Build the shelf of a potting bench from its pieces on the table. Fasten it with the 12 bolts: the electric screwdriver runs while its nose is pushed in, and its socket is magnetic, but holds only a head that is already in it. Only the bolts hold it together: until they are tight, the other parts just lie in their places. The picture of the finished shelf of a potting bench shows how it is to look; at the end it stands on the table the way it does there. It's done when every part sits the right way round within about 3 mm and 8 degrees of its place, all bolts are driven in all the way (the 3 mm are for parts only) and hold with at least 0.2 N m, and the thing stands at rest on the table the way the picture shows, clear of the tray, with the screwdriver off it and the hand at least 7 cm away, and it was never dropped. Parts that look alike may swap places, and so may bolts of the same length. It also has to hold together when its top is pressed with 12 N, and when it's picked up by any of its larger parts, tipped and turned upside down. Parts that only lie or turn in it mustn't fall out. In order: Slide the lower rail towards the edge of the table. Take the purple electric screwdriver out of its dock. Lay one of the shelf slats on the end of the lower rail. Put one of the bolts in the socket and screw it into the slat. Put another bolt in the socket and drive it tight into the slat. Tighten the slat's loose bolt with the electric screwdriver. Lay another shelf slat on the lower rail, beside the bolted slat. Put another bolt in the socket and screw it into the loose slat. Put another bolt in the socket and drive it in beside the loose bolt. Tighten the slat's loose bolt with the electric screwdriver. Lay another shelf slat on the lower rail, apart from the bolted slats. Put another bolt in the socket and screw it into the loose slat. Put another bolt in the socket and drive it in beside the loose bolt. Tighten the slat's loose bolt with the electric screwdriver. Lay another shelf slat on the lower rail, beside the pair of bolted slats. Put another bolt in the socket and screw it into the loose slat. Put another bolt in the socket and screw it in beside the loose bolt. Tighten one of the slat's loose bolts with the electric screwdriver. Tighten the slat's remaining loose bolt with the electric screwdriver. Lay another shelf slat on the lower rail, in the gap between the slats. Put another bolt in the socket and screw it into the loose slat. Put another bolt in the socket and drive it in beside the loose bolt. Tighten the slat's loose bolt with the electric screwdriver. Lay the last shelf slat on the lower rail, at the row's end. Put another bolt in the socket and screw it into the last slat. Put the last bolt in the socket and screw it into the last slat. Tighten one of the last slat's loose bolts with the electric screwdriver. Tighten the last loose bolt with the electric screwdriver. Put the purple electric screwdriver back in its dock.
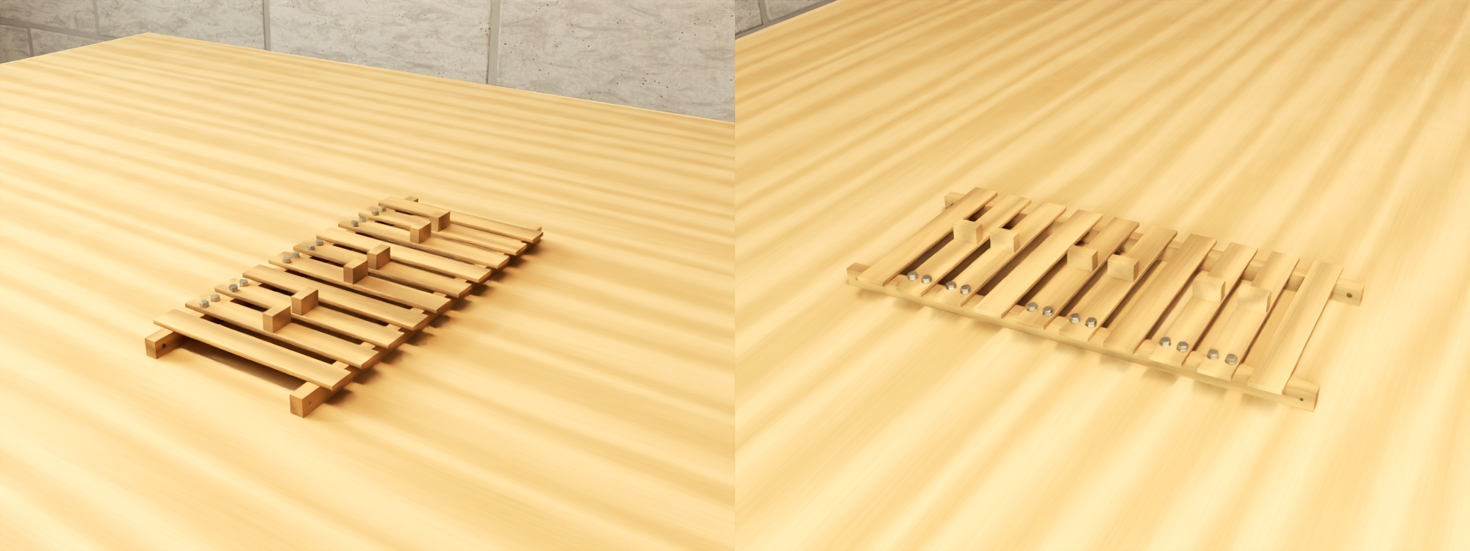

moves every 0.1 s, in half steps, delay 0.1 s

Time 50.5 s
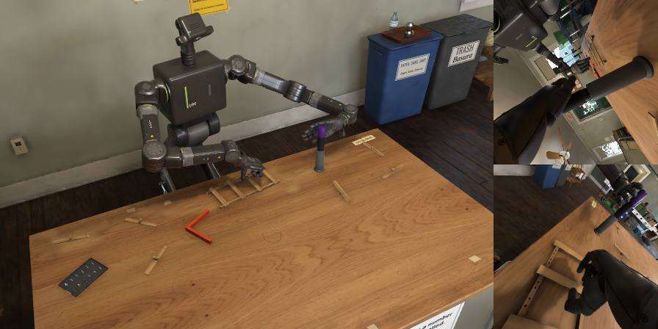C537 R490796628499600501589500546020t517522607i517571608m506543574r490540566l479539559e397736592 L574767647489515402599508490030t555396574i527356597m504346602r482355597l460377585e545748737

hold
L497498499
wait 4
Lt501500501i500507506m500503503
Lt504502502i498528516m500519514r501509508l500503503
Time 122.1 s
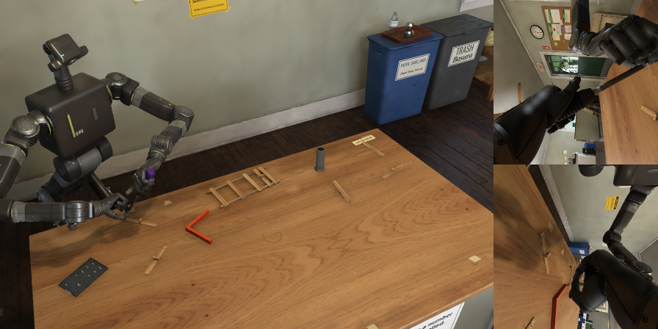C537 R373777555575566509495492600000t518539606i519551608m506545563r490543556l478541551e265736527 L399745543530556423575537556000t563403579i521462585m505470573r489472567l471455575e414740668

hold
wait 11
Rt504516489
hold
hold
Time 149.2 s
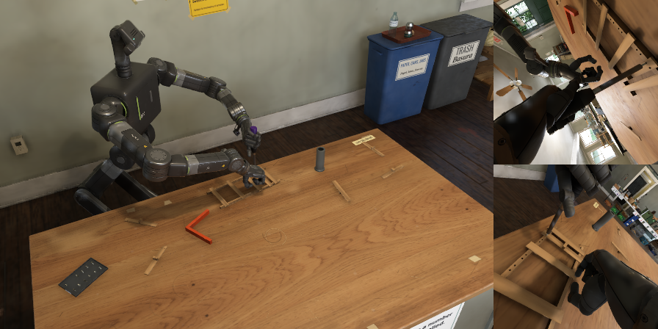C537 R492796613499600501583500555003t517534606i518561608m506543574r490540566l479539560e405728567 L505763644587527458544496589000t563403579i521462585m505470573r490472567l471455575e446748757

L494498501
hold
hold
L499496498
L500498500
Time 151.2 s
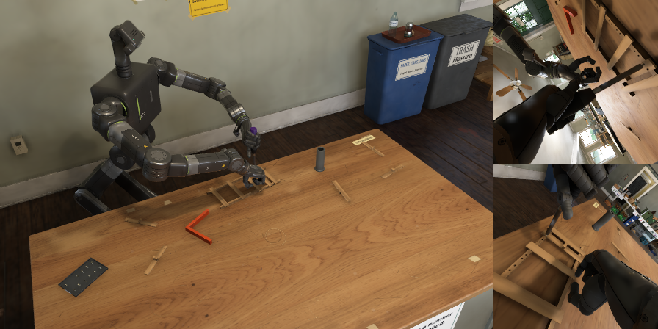C537 R492796613499600501583500555003t517534606i518561608m506543574r490540566l479539560e405728567 L505764644587527458544495589000t563403579i521462585m505470573r490472567l471455575e445749757

hold
hold
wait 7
L499500498
L500500500
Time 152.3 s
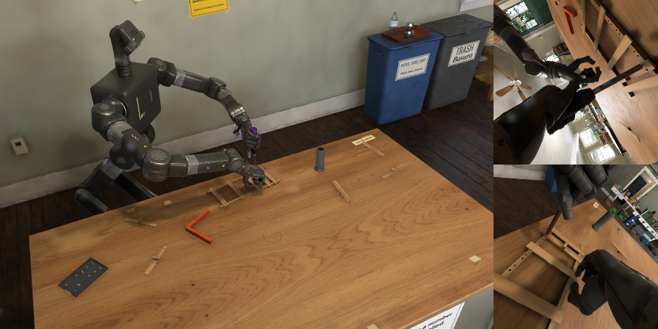C537 R492796613499600501583500555003t517534606i518561608m506543574r490540566l479539560e405728567 L505765644587527458545495589000t563403579i521462585m505470573r490472567l471455575e445749757

hold
L499500503
L498500504
L495498503
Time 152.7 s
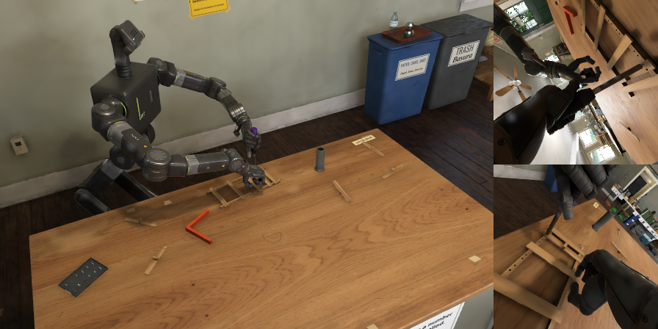C537 R492796613499600501583500555003t517534606i518561608m506543574r490540566l479539560e405728567 L505765644587528458545496589000t563403579i521462585m505470573r490472567l471455575e446748757

L494498501
L495498499
L495496496
L498496497
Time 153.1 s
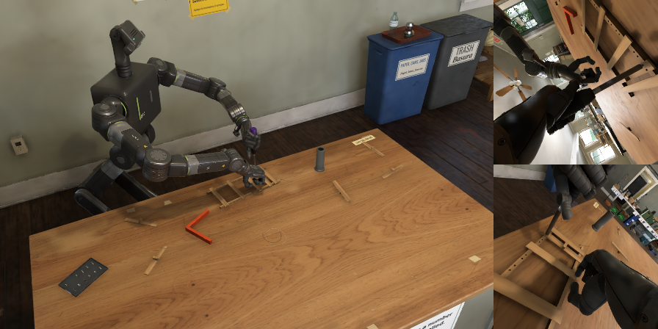C537 R492796613499600501583500555003t517534606i518561608m506543574r490540566l479539560e405728567 L505765644587527458544496589000t563403579i521462585m505470573r490472567l471455575e445749757

L501496497
L503496501
L504496502
L500496504
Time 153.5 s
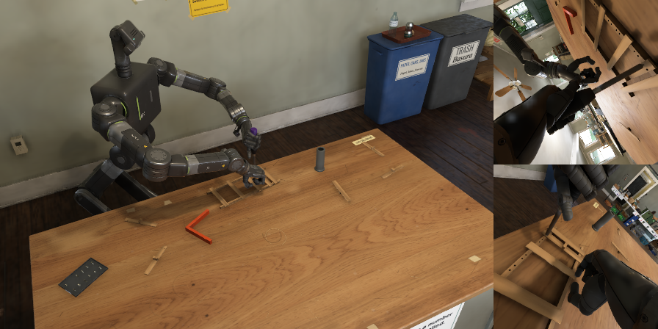C537 R492796613499600501583500555003t517534606i518561608m506543574r490540566l479539560e405728567 L505765643587528458545495589000t563403579i521462585m505470573r490472567l471455575e445749756

L497496506
L493496504
L491496501
L494496497
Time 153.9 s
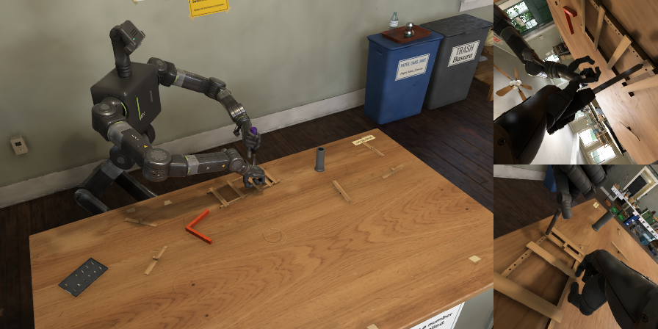C537 R492796613499600501583500555003t517534606i518561608m506543574r490540566l479539560e405728567 L505765644587527458544496589000t563403579i521462585m505470573r490472567l471455575e445749757

L498498497
L501500497
L501502497
L502504499
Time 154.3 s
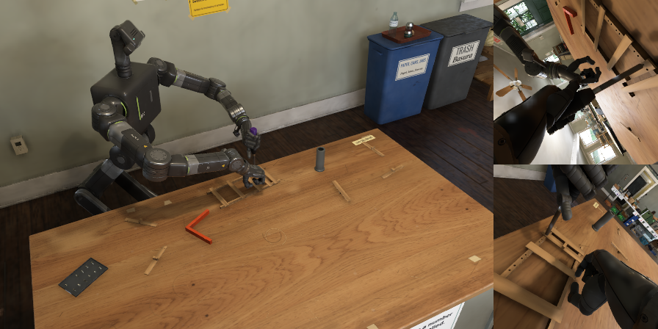C537 R492796613499600501583500555003t517534606i518561608m506543574r490540566l479539560e405728567 L505765644587527458545495589000t563403579i521463585m505470572r490472567l471455575e445749757

L500508500
Lm500499496
L498508501e501500502
hold
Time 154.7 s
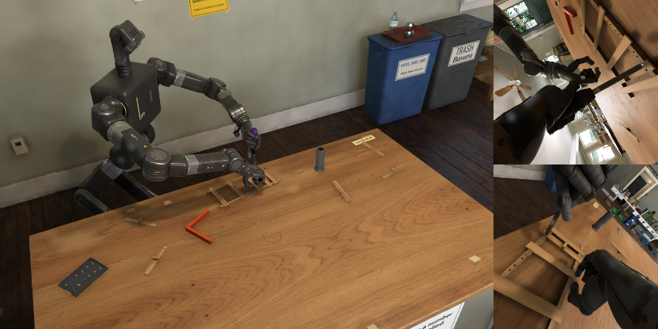C537 R492796613499600501583500555003t517534606i518561608m506543574r490540566l479539560e405728567 L505765643586528458545496589000t563403579i521463585m505470572r490472567l471455575e445749756

hold
hold
hold
hold
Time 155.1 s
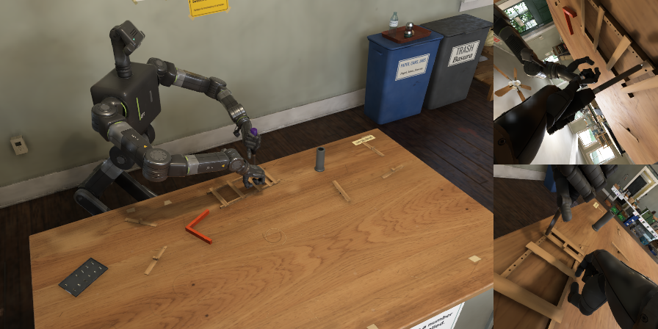C537 R492796614499600501583500555003t517534606i518561608m506543574r490540566l479539560e405728567 L505766643586528458545495589000t563403579i521463585m505470572r490472567l471455575e446748757

hold
hold
hold
L498502501
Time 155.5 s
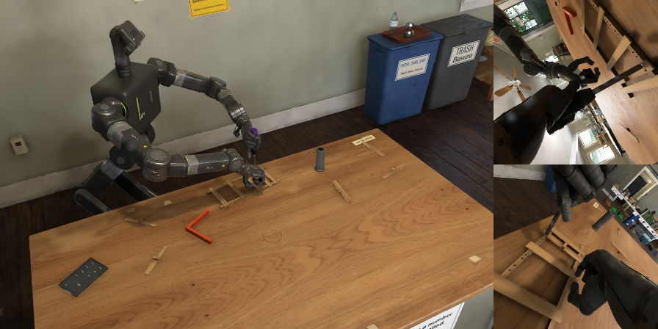C537 R492796613499600501583500555003t517534606i518561608m506543574r490540566l479539560e405728567 L505766643586528458545495589000t563403579i521463585m505470572r490472567l471455575e446748757

L498498501
L498496501
hold
L497498499
hold
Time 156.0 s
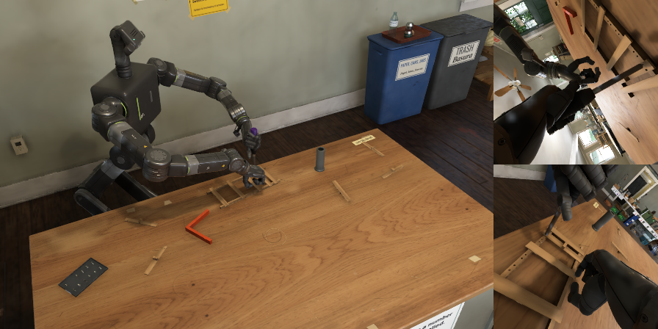C537 R492796613499600501583500555003t517534606i518561608m506543574r490540566l479539560e405728567 L505765643586528458545495589000t563403579i521463585m505470572r490472567l471455575e446748757

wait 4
L498498501
hold
hold
hold
L499498498
L504498495502500503500
